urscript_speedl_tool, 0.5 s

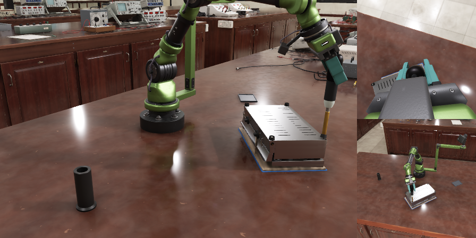R 417 206 865, 53 85 -6, -14 2 -99, 39. Camera 479, 0 35 94, 100 0 0

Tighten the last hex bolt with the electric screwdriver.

speedl(in_tool([0.000, 0.000, 0.000, 0.00, 0.00, 0.00]), a=5)
rq_move(176)
